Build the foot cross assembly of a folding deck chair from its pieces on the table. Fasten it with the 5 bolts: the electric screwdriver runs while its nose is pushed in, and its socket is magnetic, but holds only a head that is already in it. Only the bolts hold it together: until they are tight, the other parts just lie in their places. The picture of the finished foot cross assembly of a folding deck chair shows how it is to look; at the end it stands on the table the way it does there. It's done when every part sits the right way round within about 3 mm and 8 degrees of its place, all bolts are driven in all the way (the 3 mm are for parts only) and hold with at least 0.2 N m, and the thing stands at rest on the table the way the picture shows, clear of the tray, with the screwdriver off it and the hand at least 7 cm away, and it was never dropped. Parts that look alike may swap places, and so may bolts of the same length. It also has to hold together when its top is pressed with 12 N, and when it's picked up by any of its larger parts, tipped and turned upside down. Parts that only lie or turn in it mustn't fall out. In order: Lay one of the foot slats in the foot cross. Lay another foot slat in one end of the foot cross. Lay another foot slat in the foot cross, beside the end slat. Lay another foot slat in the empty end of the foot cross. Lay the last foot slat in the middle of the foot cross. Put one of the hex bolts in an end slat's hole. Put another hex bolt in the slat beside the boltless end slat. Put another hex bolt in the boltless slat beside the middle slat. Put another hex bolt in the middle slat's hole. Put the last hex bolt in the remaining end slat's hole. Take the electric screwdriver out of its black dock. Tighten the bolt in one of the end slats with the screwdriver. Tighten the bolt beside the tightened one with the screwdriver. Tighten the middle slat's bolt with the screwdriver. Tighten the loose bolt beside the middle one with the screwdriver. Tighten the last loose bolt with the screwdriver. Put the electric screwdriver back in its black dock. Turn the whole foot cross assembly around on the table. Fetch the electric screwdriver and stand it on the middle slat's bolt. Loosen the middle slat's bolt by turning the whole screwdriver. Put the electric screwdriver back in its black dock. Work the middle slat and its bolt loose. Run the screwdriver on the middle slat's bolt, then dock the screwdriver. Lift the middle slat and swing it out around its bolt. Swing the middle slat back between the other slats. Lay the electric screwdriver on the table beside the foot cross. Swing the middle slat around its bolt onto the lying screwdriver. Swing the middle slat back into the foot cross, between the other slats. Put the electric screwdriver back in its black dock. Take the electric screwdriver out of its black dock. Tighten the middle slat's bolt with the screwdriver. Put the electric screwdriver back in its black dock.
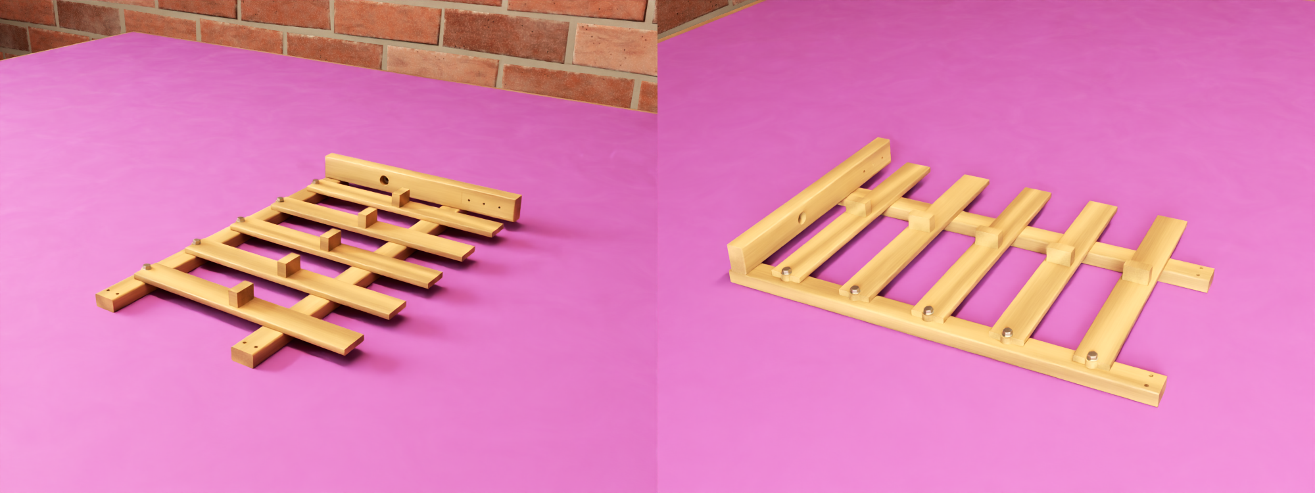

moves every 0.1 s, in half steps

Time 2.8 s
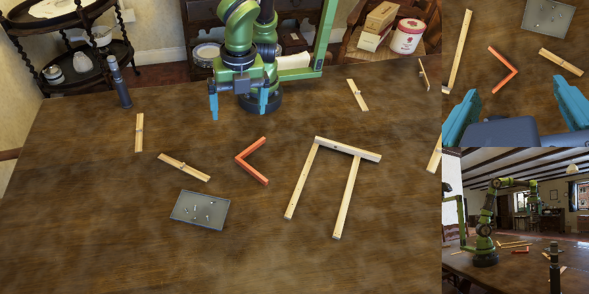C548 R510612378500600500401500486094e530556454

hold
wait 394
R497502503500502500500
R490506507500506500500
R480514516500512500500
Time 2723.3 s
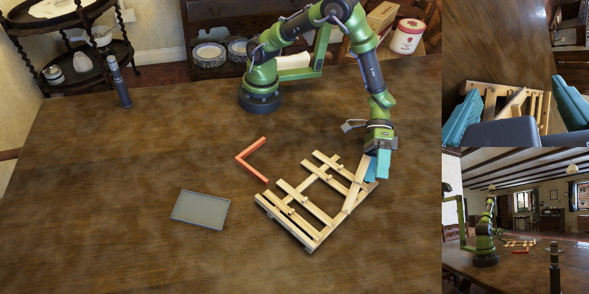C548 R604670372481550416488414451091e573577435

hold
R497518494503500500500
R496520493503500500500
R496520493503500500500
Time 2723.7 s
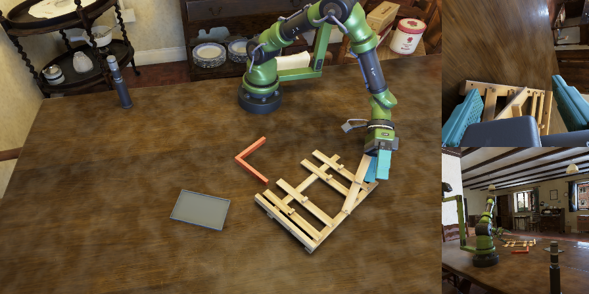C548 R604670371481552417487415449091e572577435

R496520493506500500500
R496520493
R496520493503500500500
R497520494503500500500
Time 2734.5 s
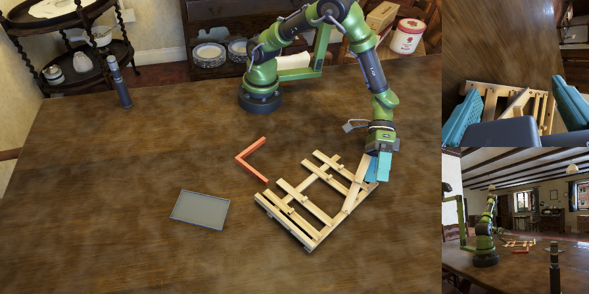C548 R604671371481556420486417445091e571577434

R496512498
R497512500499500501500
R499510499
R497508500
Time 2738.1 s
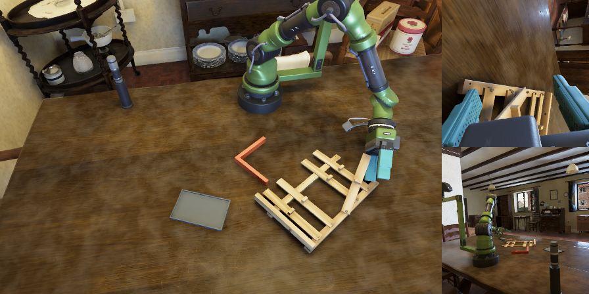C548 R604669371481554418488416448094e571576435

hold
hold
hold
hold
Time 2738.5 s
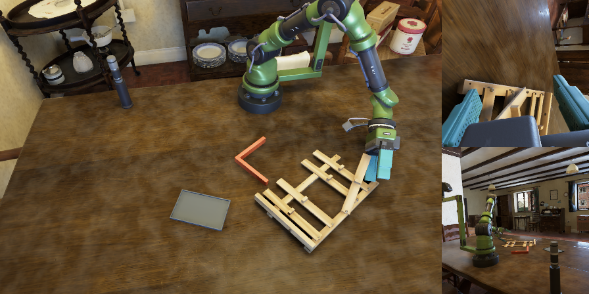C548 R604669371481554418488416448094e571576435

hold
hold
hold
hold
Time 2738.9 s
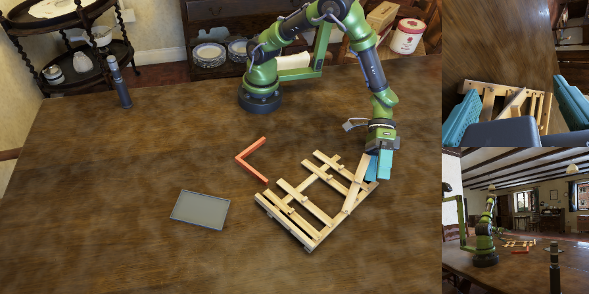C548 R604669371481554418488416448094e571576435

hold
hold
hold
hold
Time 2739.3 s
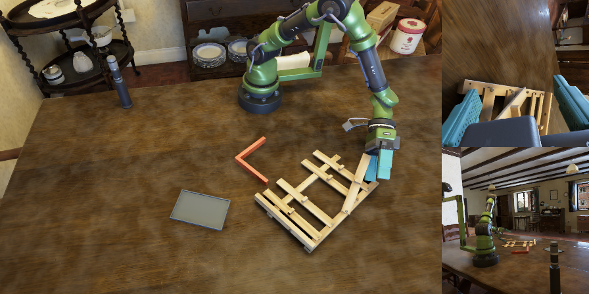C548 R604669371481554418488416448094e571576435

hold
hold
hold
hold
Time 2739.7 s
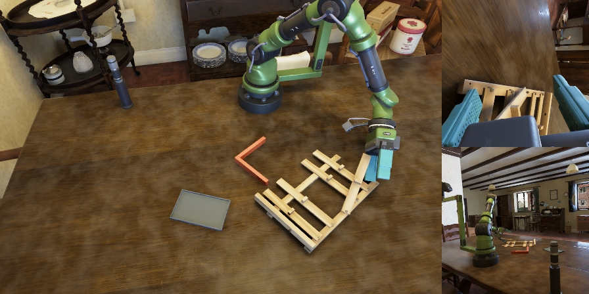C548 R604669371481554418488416448094e571576435

hold
hold
hold
hold
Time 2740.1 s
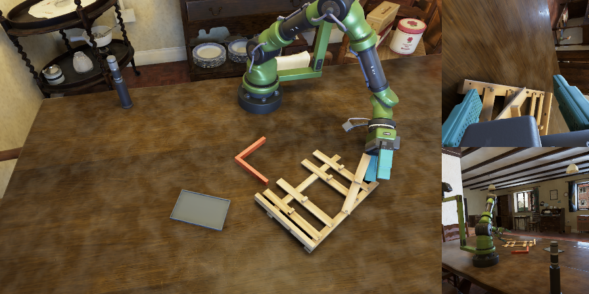C548 R604669371481554418488416448094e571576435

hold
hold
hold
hold
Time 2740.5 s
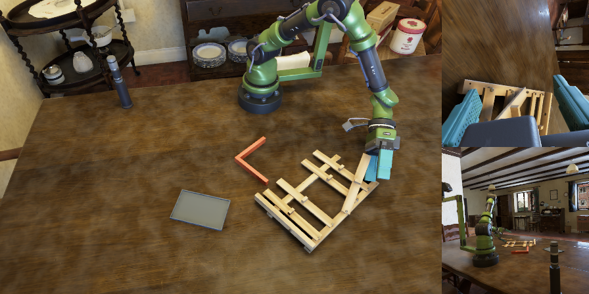C548 R604669371481554418488416448094e571576435

hold
hold
hold
hold
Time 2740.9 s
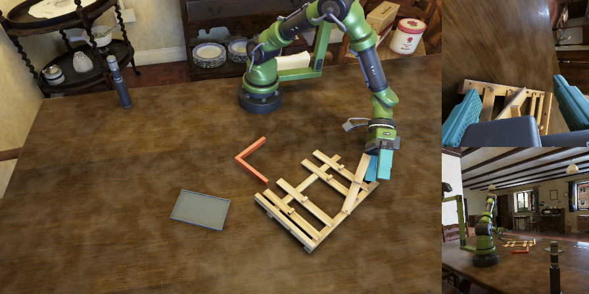C548 R604669371481554418488416448094e571576435

hold
hold
hold
hold
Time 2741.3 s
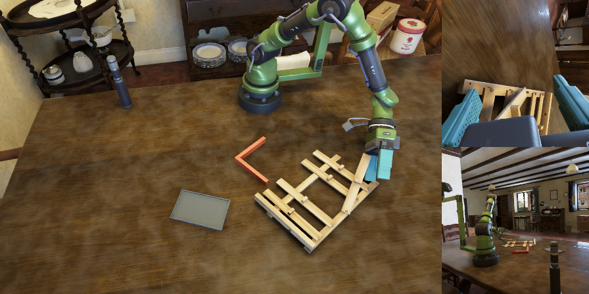C548 R604669371481554418488416448094e571576435

hold
hold
hold
hold
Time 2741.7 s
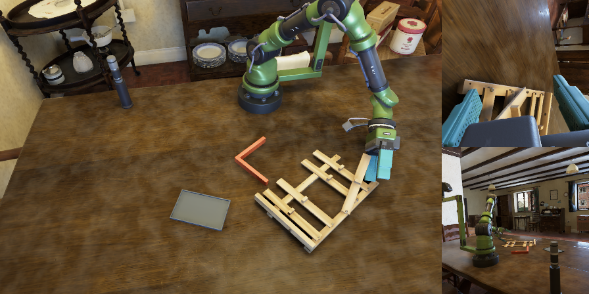C548 R604669371481554418488416448094e571576435

hold
hold
hold
hold
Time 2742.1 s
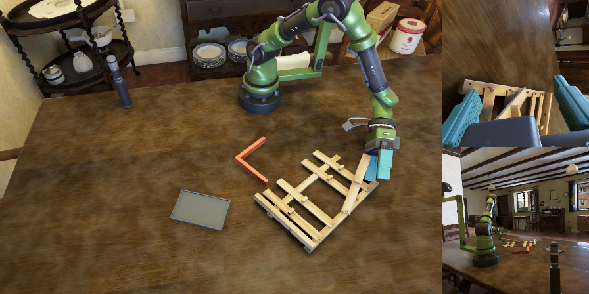C548 R604669371481554418488416448094e571576435

hold
hold
hold
hold
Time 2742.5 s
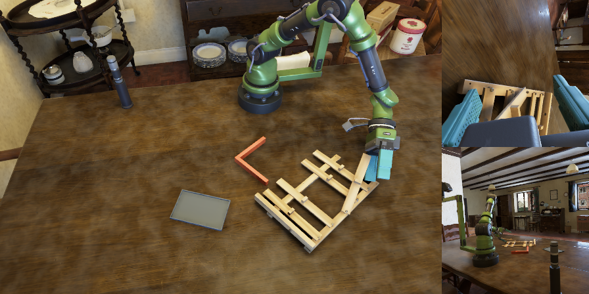C548 R604669371481554418488416448094e571576435

hold
hold
hold
hold
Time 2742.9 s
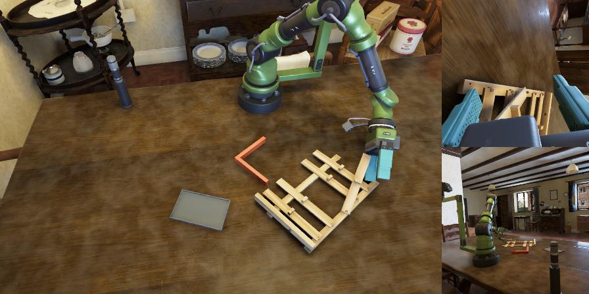C548 R604669371481554418488416448094e571576435

R500498500499500501500
R500498500497500500500
R499496499494500500500
R497494500493500501500
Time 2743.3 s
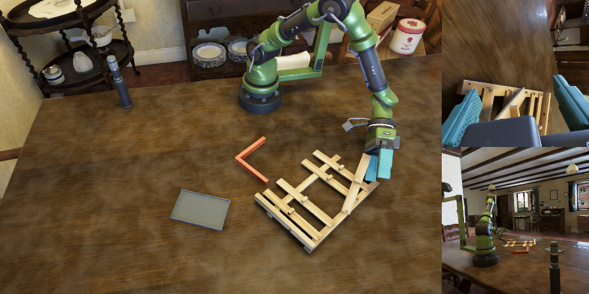C548 R604669371481552417488414450094e572576436

R499492499491500503500
R500492500491500503500
R500492500491500503500
R500492500491500503500
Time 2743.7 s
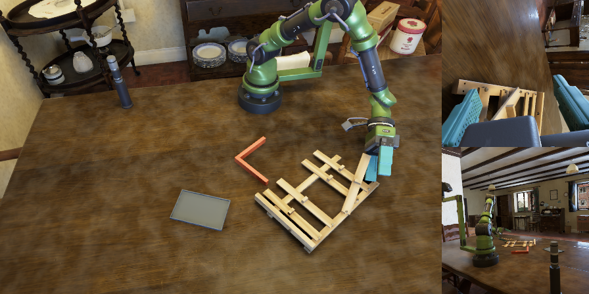C548 R604667371480546413490411455094e574577437

R499492501491500503500
R500492500491500503500
R500492500491500503500
R500492500493500501500
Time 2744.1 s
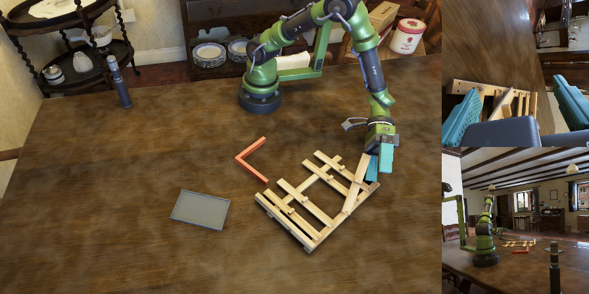C548 R604665371480540411491409461094e576577438

R501492501493500501500
R501494501493500501500
R500496500494500503500
hold
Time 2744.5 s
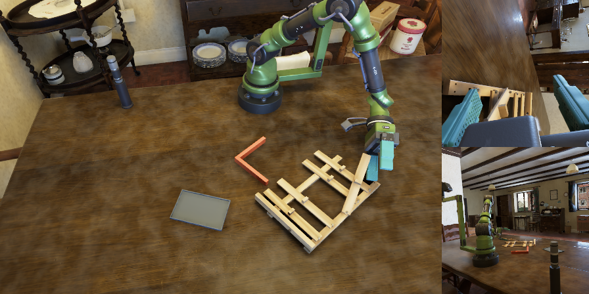C548 R604664371479535409493406466094e578578439

R499498501
hold
hold
hold
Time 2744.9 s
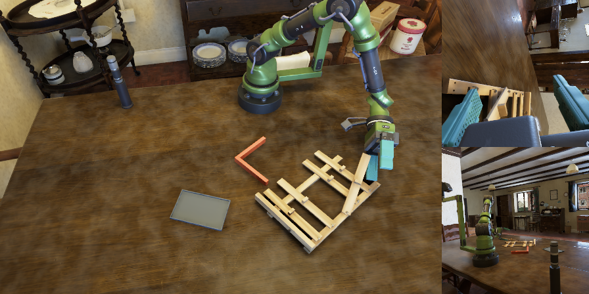C548 R604663371479534408493406467094e578578439

hold
hold
hold
hold
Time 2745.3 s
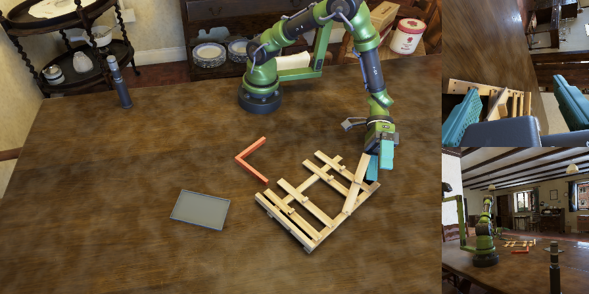C548 R604663371479534408493406466094e578578439

hold
hold
hold
hold
